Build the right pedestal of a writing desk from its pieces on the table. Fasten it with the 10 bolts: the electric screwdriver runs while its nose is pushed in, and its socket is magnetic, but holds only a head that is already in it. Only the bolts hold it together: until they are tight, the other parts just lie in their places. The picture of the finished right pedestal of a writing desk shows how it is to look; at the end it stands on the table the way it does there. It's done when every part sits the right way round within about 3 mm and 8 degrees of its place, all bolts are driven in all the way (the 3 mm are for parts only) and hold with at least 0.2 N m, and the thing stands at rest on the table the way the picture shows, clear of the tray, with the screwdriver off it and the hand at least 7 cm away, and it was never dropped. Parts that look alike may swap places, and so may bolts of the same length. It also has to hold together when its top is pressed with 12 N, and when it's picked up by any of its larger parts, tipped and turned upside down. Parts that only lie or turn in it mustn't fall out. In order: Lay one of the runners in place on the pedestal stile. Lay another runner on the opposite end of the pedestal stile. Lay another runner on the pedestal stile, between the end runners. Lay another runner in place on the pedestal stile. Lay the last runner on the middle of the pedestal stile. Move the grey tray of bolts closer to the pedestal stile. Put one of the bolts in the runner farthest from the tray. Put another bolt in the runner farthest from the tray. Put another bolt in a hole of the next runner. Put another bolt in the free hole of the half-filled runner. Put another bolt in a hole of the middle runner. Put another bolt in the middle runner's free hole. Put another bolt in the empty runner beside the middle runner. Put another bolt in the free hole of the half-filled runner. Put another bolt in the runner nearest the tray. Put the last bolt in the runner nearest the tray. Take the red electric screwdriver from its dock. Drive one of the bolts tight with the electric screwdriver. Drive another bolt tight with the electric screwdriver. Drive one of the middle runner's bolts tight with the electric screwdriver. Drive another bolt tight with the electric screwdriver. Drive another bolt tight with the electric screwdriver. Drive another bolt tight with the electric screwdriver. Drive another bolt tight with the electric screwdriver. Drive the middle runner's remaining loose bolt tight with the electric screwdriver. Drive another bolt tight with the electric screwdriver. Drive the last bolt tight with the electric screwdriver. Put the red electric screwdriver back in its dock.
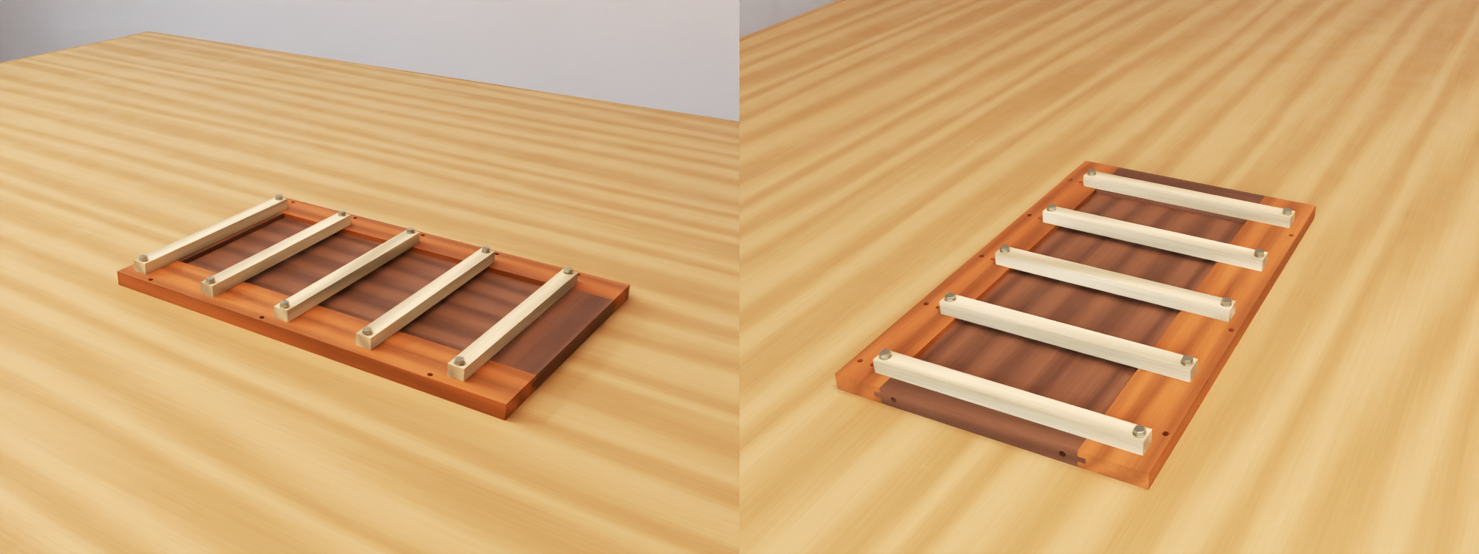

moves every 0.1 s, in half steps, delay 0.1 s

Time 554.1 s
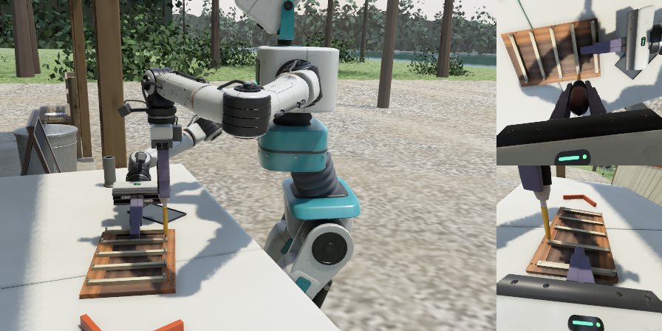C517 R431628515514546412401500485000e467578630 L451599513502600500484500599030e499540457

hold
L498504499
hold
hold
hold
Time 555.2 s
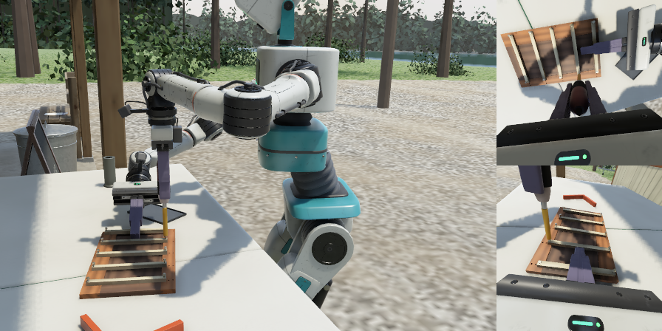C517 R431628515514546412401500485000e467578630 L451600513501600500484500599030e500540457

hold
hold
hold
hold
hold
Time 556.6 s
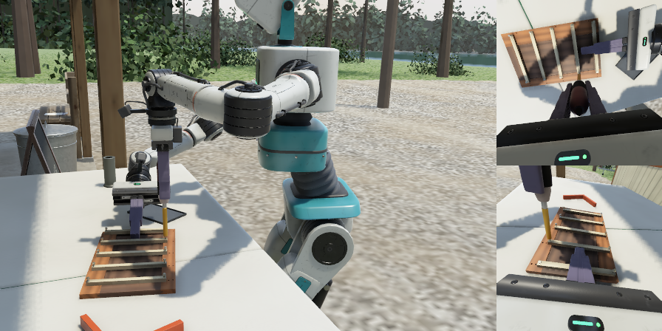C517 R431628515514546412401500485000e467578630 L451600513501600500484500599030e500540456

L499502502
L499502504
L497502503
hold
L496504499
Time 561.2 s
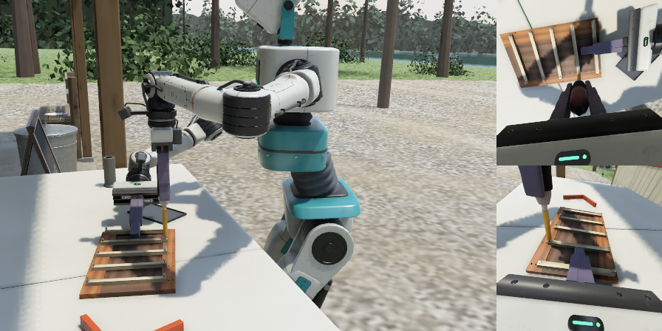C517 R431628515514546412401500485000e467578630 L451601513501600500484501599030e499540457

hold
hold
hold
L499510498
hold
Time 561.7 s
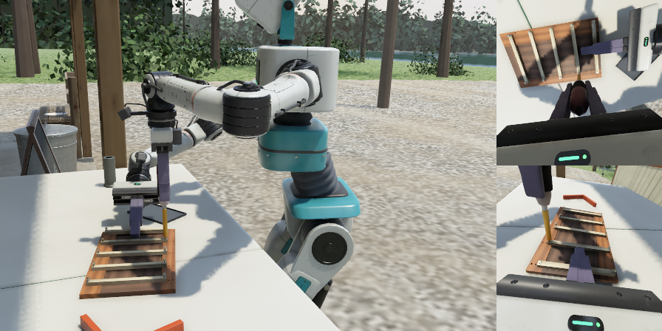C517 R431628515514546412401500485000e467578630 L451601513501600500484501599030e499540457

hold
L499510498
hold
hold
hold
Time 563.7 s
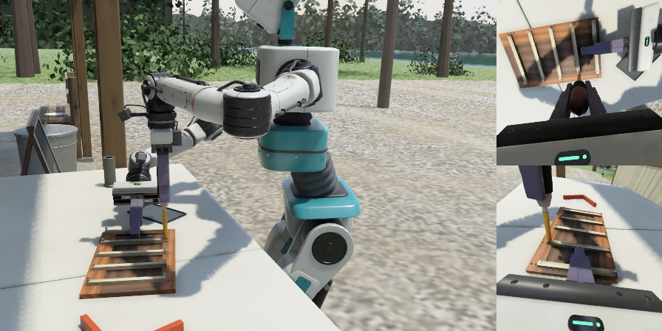C517 R431628515514546412401500485000e467578630 L451602513501600500484500599030e499540457

L498510499
hold
hold
L501510498
hold
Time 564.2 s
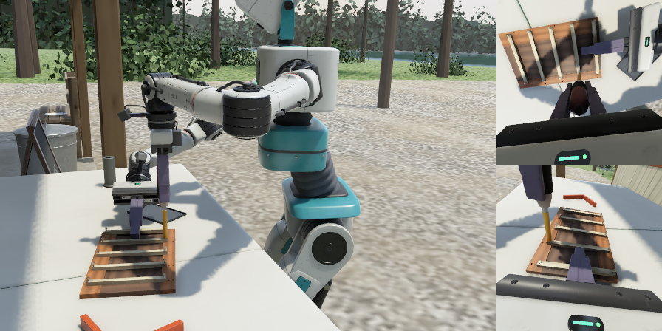C517 R431628515514546412401500485000e467578630 L451602513502600500484500599030e499540457

hold
L498512499
hold
hold
hold
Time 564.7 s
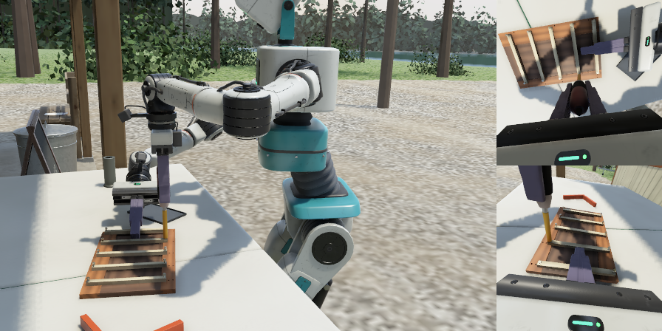C517 R431628515514546412401500485000e467578630 L451602513501600500484501599030e499540457

hold
hold
hold
hold
L499512498
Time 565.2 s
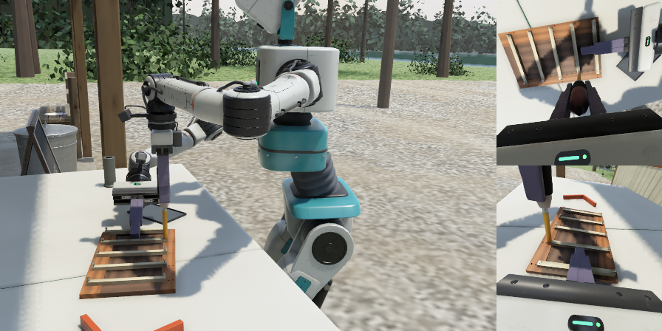C517 R431628515514546412401500485000e467578630 L451602513501600500484501599030e499540457

hold
hold
hold
hold
hold
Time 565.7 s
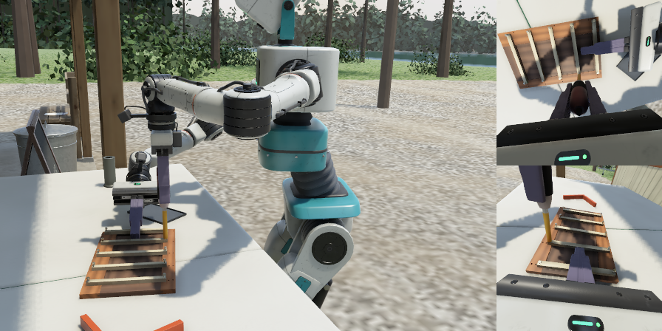C517 R431628515514546412401500485000e467578630 L451602513501600500484500599030e500540457

hold
hold
hold
hold
hold
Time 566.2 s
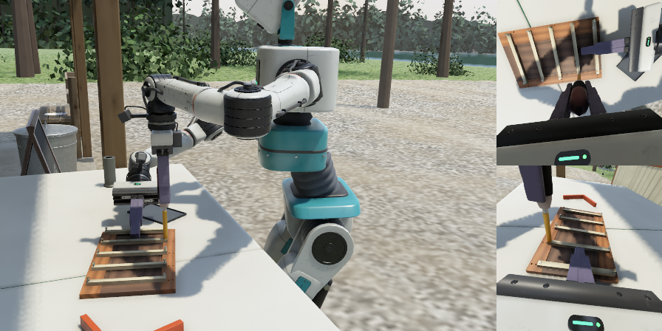C517 R431628515514546412401500485000e467578630 L451603513501600500484500599030e500540457

hold
hold
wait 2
L498510499
hold
hold
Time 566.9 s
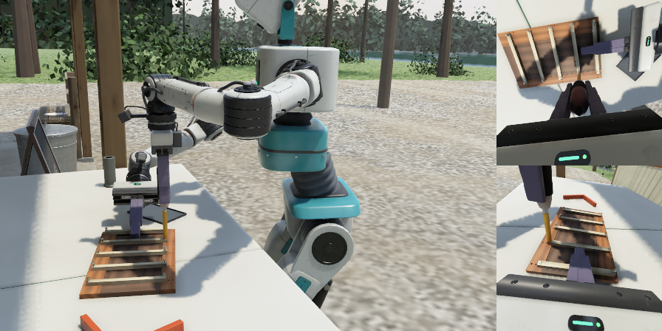C517 R431628515514546412401500485000e467578630 L451603513501600500484500599030e500540457

hold
hold
hold
hold
hold
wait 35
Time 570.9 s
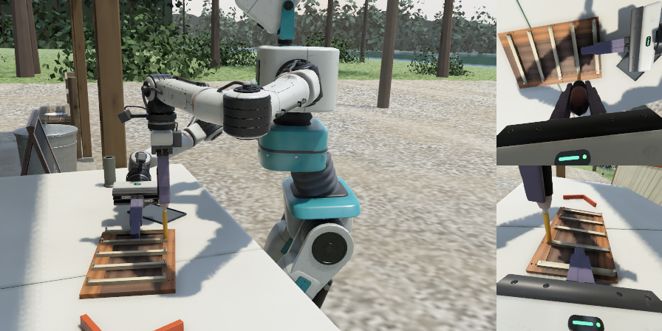C517 R431628515514546412401500485000e467578630 L451603513501600500484500599030e499540457

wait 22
L498506499
L498502499
L498498499
L500492500
L500486500
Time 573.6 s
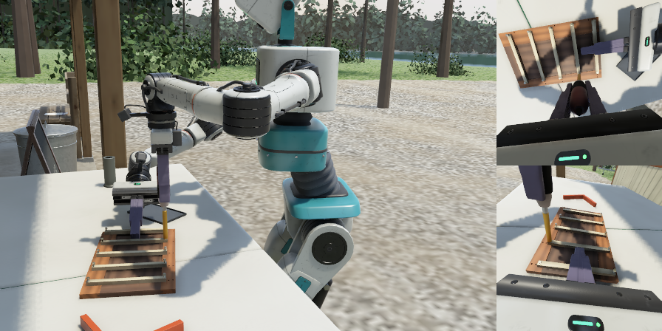C517 R431628515514546412401500485000e467578630 L451602513502600500484501599030e499540457

L500480494
L498484485
L499486468
L499488452
L498490439
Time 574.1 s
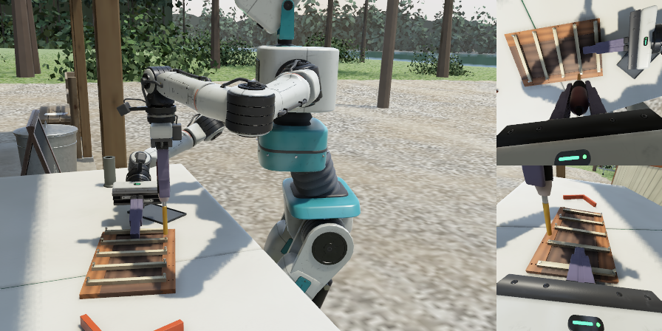C517 R431628515514546412401500485000e467578630 L451598510502600500484500599030e502538455

L501496432
L500504440
L499512454
L497518472
L499524489
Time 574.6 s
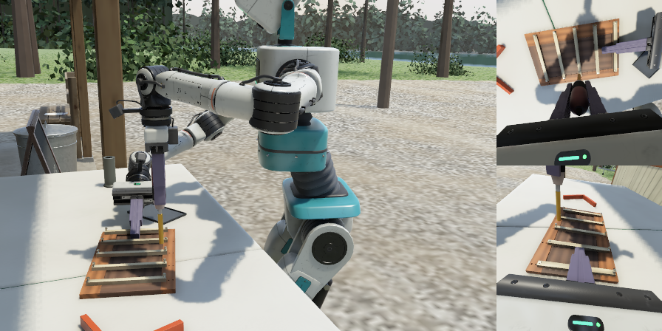C517 R431628515514546412401500485000e467578630 L452597494502600500484500599030e512537452

L499526496
L498522499
L498514501
L498508501
L497504503
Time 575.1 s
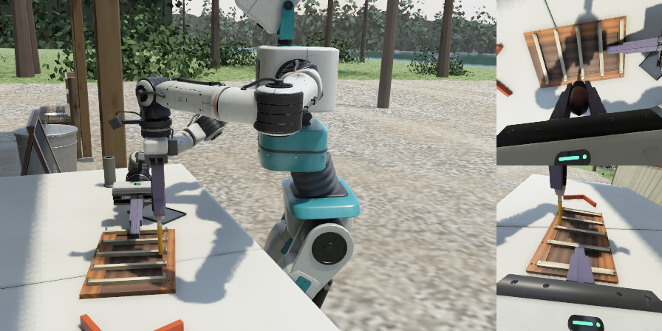C517 R431628515514546412401500485000e467578630 L452603493502600500484500599030e513537452

hold
L497500503
hold
L498500501
hold
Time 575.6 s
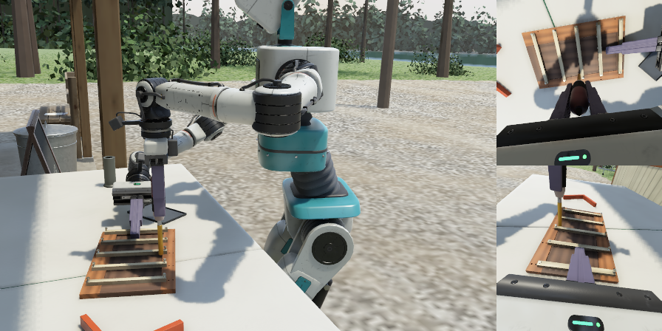C517 R431628515514546412401500485000e467578630 L451603494502600500484500599030e513538452

hold
hold
L498500499
hold
hold
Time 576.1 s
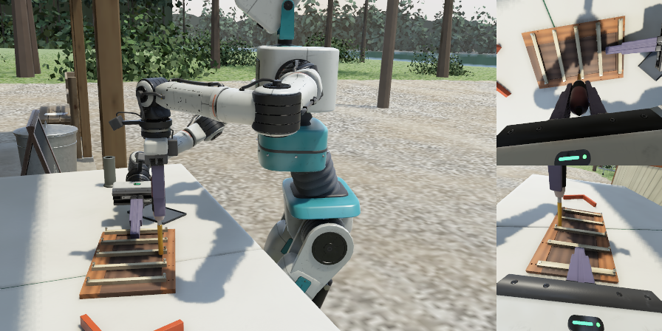C517 R431628515514546412401500485000e467578630 L451603494502600500484500599030e513538452

hold
hold
hold
hold
hold
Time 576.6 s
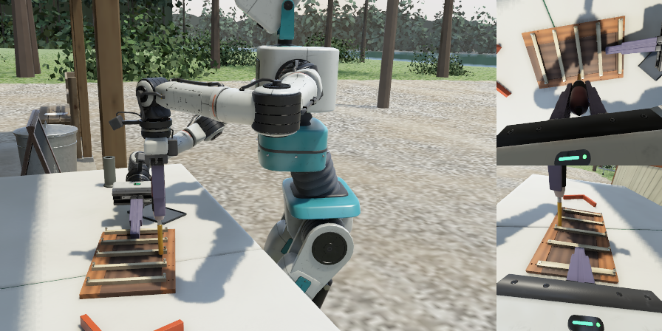C517 R431628515514546412401500485000e467578630 L451603494502600500484500599030e513538452

hold
hold
hold
hold
hold
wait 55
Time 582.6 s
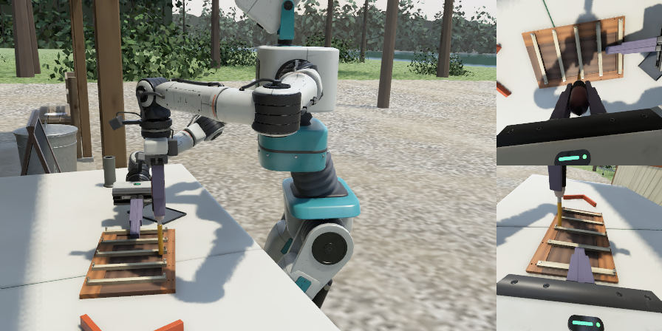C517 R431628515514546412401500485000e467578630 L451603494502600500484500599030e513538452

L499498498
L499494498
L499490498
L499484498
L501476498
L501478504
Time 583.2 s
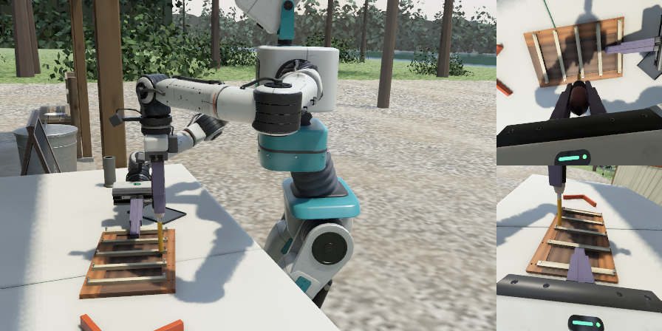C517 R431628515514546412401500485000e467578630 L452601494502600500484500599030e513537452

L504486509
L504496514
L504504516
L503508511
L501510504
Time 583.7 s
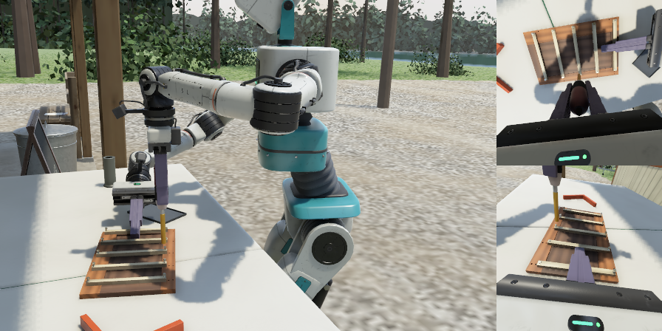C517 R431628515514546412401500485000e467578630 L453597497501600500484500599030e512537452

L500510500
L498508499
L497506497
hold
L499502498
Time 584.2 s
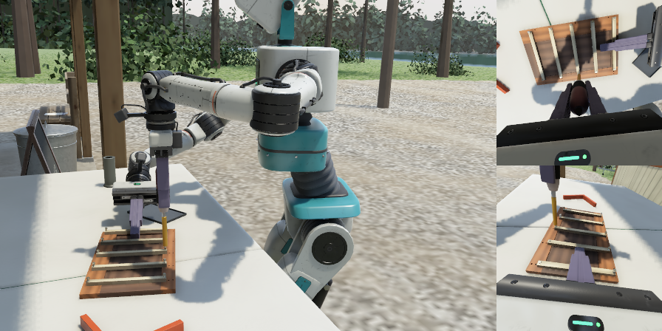C517 R431628515514546412401500485000e467578630 L453600498502600500484500599030e512537452

hold
L498502499
hold
hold
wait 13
L497502495
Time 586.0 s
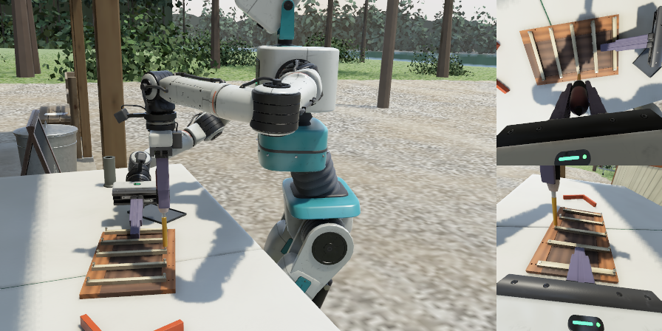C517 R431628515514546412401500485000e467578630 L453600498502600500484500599030e512537452

L498502493
L499502496
L500502500
L499502502
L497502503
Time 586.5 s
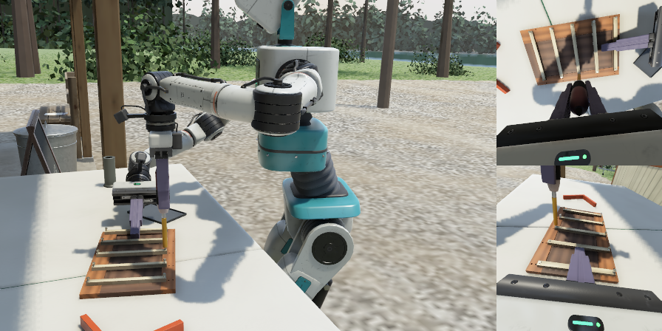C517 R431628515514546412401500485000e467578630 L454600497501600500484500599030e513537452

hold
L496500501
L494500498
L495498496
L499500496
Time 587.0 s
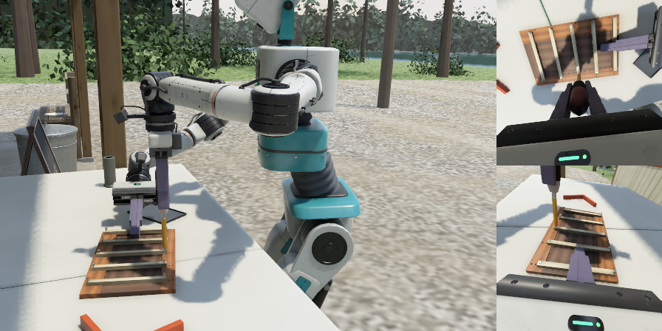C517 R431628515514546412401500485000e467578630 L453600497502600500484500599030e512538452

L501500496
L500504500
L499508502
L498508499
L498508499
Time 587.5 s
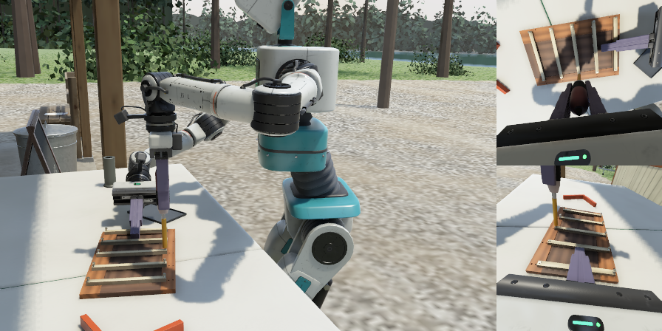C517 R431628515514546412401500485000e467578630 L453600497501600500484500599030e512537452

hold
hold
L500502500
L498498499
hold
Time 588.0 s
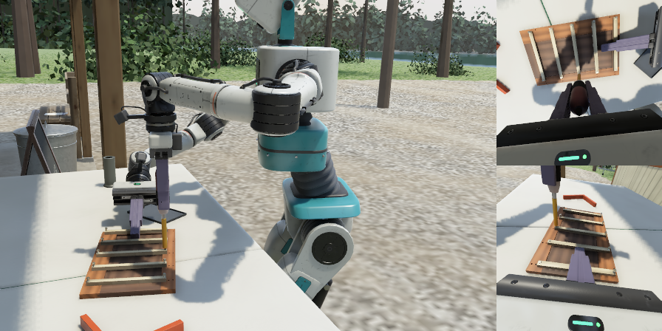C517 R431628515514546412401500485000e467578630 L453600497501600500484501599030e512538452

hold
L498500499
hold
hold
hold
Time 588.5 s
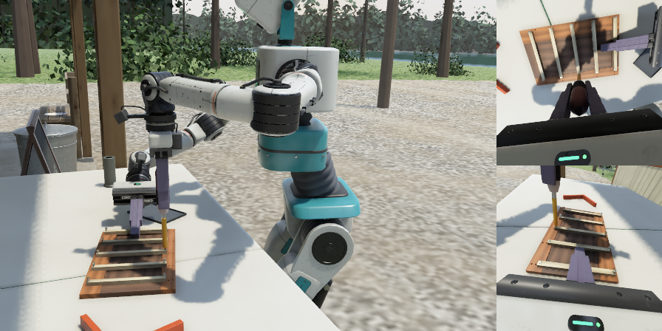C517 R431628515514546412401500485000e467578630 L453600497502600500484500599030e512538452

hold
hold
hold
hold
hold
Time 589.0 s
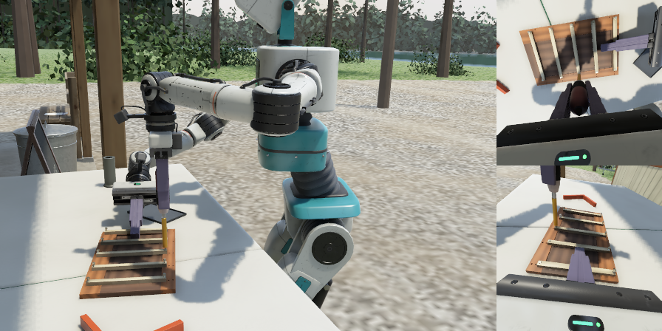C517 R431628515514546412401500485000e467578630 L453600497502600500484500599030e512538452

hold
hold
hold
hold
hold
hold
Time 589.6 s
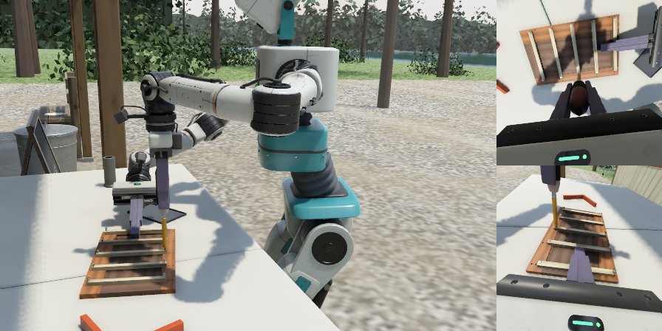C517 R431628515514546412401500485000e467578630 L453600497502600500484500599030e512538452

hold
L498502499
L498504499
L499506498
L499508498
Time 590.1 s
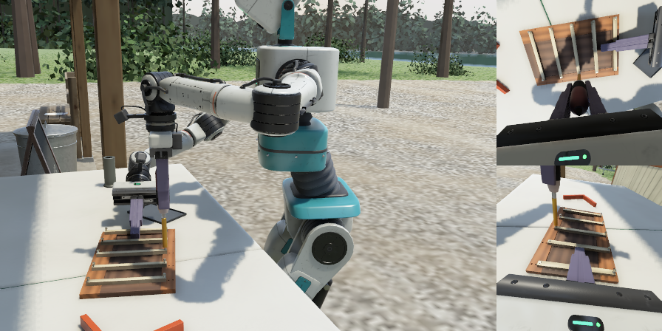C517 R431628515514546412401500485000e467578630 L453600497501600500484500599030e512538452

L499510498
L499510498
L499510498
L499510498
hold
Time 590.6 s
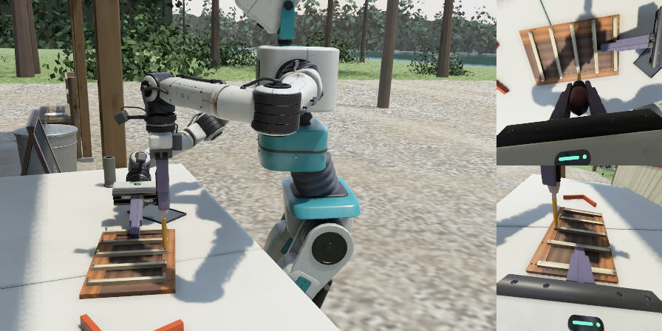C517 R431628515514546412401500485000e467578630 L453601497501600500484500599030e512538452

L499508498
hold
hold
L498510499
hold
